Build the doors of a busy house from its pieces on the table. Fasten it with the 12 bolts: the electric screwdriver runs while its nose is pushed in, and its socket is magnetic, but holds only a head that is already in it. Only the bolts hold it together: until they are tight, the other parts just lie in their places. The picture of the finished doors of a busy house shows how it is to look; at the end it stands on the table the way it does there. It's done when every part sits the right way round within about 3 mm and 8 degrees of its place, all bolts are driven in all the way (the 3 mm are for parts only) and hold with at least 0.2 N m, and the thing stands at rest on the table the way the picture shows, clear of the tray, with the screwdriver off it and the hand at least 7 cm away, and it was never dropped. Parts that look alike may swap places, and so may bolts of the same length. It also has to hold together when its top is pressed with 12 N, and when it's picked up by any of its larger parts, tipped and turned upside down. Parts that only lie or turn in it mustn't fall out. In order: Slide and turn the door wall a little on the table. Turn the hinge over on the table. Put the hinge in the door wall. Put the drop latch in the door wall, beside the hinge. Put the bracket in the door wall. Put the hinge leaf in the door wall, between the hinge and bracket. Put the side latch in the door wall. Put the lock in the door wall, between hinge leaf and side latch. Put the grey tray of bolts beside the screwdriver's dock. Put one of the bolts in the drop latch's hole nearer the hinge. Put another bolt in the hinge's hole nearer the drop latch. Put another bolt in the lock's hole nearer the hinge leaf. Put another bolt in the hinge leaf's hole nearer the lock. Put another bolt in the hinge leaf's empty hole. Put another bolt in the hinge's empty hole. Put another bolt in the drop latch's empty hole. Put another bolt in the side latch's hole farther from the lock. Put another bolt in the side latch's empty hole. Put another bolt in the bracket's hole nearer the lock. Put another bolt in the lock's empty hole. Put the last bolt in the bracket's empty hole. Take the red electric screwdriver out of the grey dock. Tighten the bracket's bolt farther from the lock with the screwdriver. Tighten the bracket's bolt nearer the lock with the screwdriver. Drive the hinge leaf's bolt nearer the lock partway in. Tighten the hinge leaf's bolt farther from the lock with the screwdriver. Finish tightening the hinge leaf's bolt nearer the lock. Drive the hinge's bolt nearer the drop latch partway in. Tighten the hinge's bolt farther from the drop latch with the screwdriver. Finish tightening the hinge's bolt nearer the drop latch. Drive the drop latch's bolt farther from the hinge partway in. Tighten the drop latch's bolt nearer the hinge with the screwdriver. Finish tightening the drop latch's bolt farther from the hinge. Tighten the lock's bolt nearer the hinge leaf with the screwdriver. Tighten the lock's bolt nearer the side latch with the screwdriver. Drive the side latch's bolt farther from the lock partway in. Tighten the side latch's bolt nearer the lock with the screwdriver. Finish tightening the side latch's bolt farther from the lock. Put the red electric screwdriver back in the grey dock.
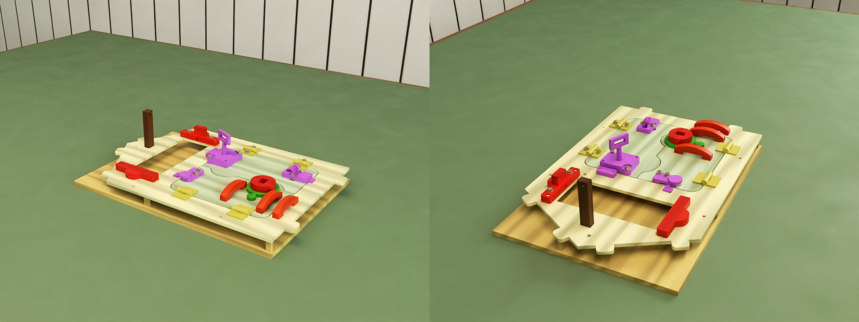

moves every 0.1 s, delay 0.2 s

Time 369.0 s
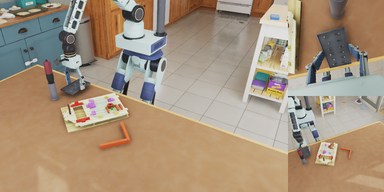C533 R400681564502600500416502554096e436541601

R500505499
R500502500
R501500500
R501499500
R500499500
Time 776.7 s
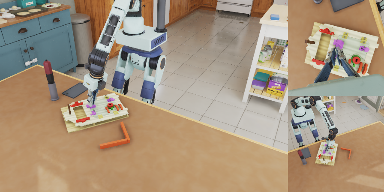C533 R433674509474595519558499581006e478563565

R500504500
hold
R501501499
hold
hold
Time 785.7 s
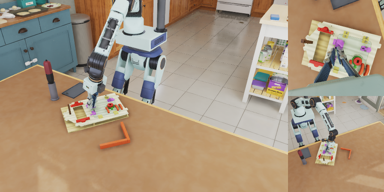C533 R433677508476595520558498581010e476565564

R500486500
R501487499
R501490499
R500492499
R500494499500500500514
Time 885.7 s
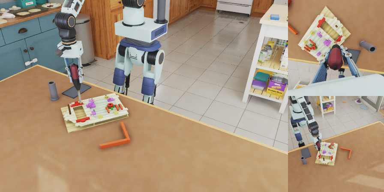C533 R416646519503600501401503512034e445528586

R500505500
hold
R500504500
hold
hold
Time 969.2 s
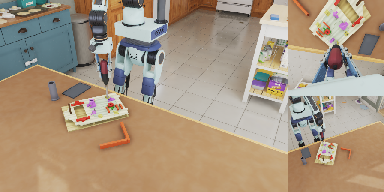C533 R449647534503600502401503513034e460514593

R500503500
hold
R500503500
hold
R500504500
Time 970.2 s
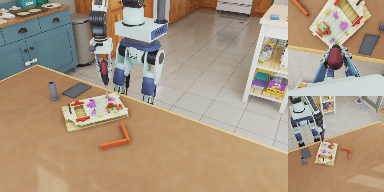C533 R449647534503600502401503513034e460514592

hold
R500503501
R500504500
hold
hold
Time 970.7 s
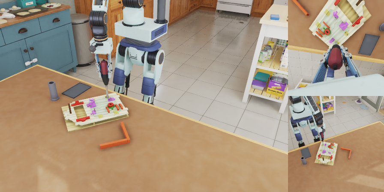C533 R449647534503600502401503513034e460514592

hold
hold
hold
hold
hold
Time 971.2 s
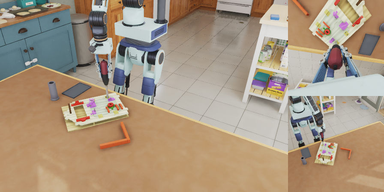C533 R449647534503600502401503513034e460514592

hold
hold
hold
R500496501500499500500
R500476501500496500500
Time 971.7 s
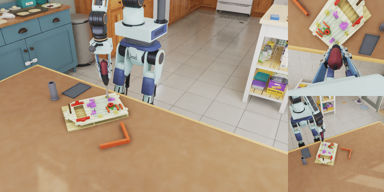C533 R449647534503600502401503513034e460514592

R500463501500495500500
R501471500
R501490500500499500500
hold
hold
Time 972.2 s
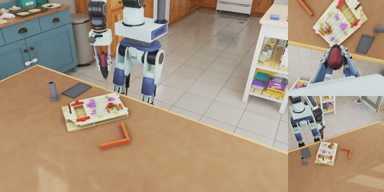C533 R449636534503600502400503508034e461509598

hold
hold
hold
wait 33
R501499498
R504500494500501500500
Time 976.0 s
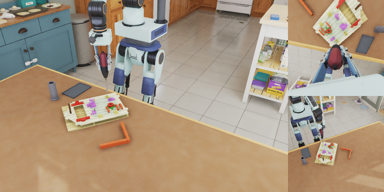C533 R449637534503600502400503508034e461509598

R507502491500502500500
R510504488500503500500
R510505488499503500500
R509506490
R506507494499501500500
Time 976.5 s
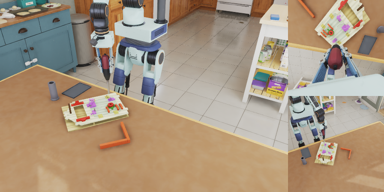C533 R453638530503600502401503511034e462511595

R502507497
R500504499
hold
hold
hold
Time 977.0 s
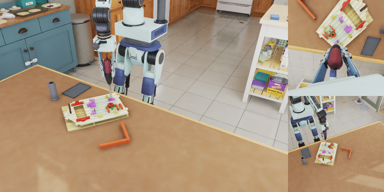C533 R455642527503600501401503513034e463514592

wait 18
R500500501
R501502502
R501502502
R500502501
R500503500
R500503500
R500503499
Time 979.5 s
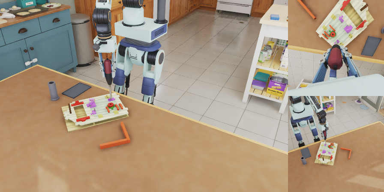C533 R455643528503600501401503513034e463514592

R500503499
R501502500
R501503501
hold
hold
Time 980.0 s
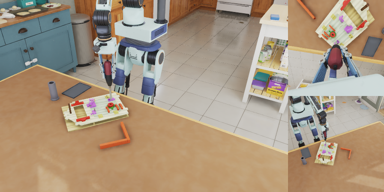C533 R455645527503600501401503513034e463515590

R500502500
R500503500
hold
hold
hold
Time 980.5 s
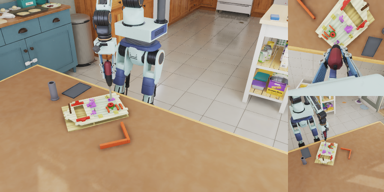C533 R455645527503600501401503513034e463515590

hold
hold
hold
hold
hold
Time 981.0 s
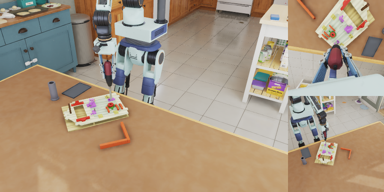C533 R455645527503600501401503513034e463515590

hold
hold
R500503501
hold
hold
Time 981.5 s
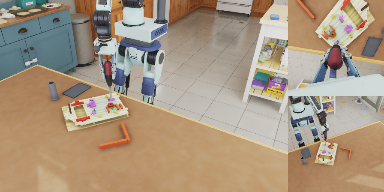C533 R455645527503600501401503513034e463515590

hold
hold
hold
hold
hold
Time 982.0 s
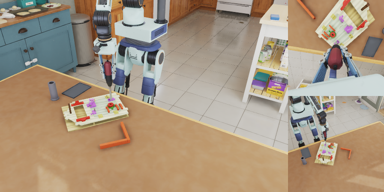C533 R455645528503600501401503513034e463515590

hold
R501493500501499500500
R501472500501497500500
R501460500500495500500
R500472500
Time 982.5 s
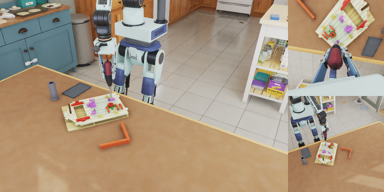C533 R455645528503600501401503512034e463515591

hold
hold
hold
R500498501
hold
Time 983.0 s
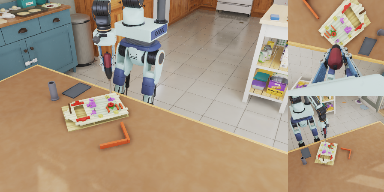C533 R455634527503600502400503508034e464510596

hold
hold
hold
hold
hold
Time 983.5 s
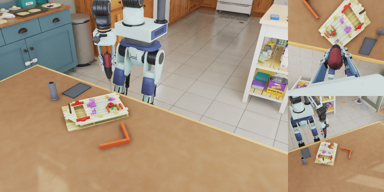C533 R455634527503600501400503508034e464510596

hold
hold
hold
hold
hold
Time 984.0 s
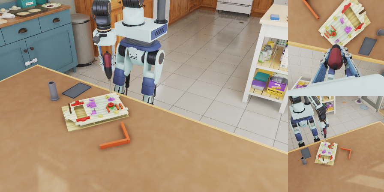C533 R455634527503600501400503508034e464510596

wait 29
R499499501
R499502502500501500500
R498505504500502500500
R497508507500502500500
R496510508500503500500
R496510508
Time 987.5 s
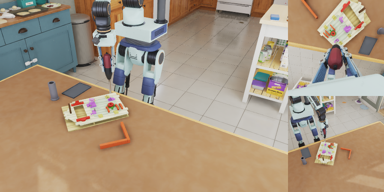C533 R454637529503600501401503510034e463511595

R497508505500502500500
R499506503
R500504501
R500502500
hold
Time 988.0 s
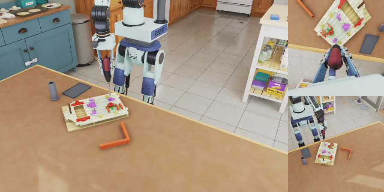C533 R453642532503600501401503513034e462512594

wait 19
R501499500
R501501500
R501502500
R501503500
R501503500
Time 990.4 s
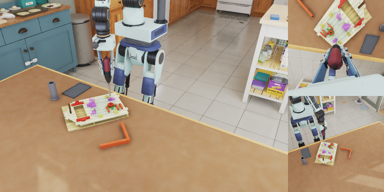C533 R453643531503600502401503513034e462512594

R500503500
R500502499
R500503499
hold
hold
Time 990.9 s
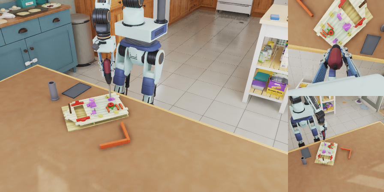C533 R453644531503600501401503513034e462513592

R500502500
R500503500
hold
hold
R500502501
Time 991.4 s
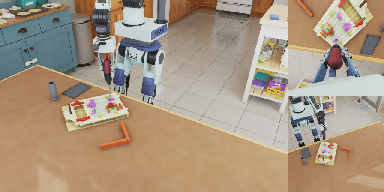C533 R453645531503600502401503513034e462513592

hold
hold
hold
hold
hold
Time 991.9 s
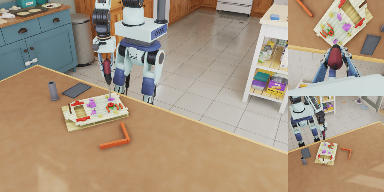C533 R453645531503600501401503513034e462513592

hold
hold
hold
hold
R500502501
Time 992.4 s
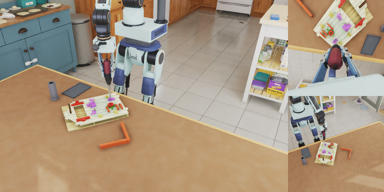C533 R453645531503600501401503513034e462513592

R500503501
hold
hold
hold
R500503500
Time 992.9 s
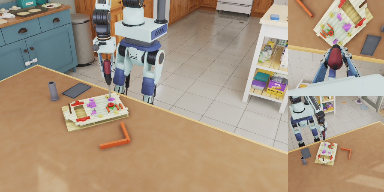C533 R453645531503600501401503513034e462513592

hold
hold
hold
hold
hold
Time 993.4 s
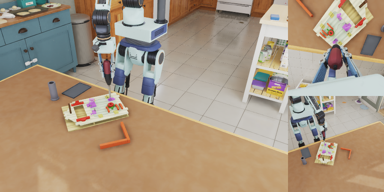C533 R453645531503600501401503513034e462514592

hold
R500503501
hold
hold
hold
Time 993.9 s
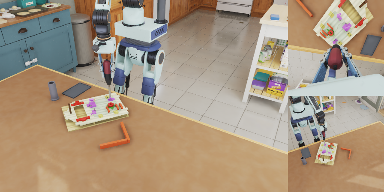C533 R453645531503600501401503513034e462514592

hold
R501503500
hold
hold
hold
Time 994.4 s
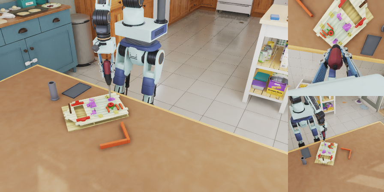C533 R453646531503600501401503513034e462514592

hold
hold
hold
hold
hold
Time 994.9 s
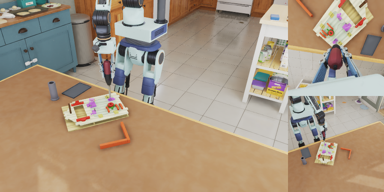C533 R453646531503600501401503513034e462514592

hold
hold
R500503501
hold
hold
